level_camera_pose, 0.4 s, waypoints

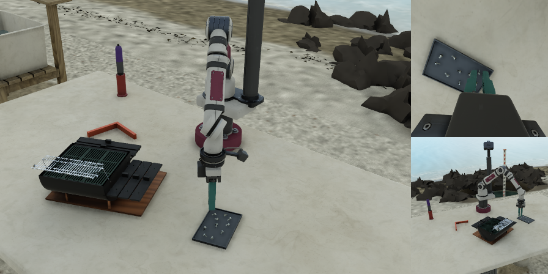R 29 795 1046, 0 100 0, -6 0 100, 11. Camera 839, 1 49 87, 100 -1 0
R507699512500600500494500600011

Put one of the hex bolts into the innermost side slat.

R511706512500600500494500600011
